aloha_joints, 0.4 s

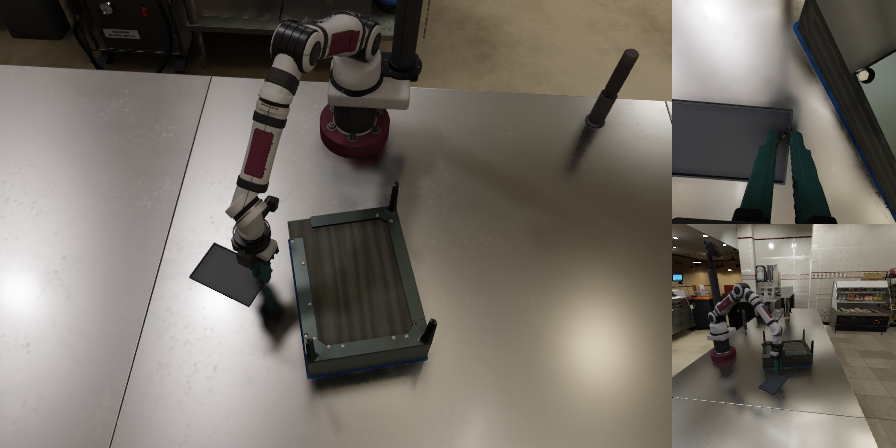R joints 21 50 89 -13 48 -11, 425 -166 25, 0 0 -100, 39 92 0, 13. Camera 981 36 1108, -54 -5 -84, -8 100 0
[0.372, 0.875, 1.548, -0.220, 0.838, -0.194, 0.16]

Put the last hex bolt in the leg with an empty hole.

[0.385, 0.885, 1.548, -0.216, 0.824, -0.203, 0.16]
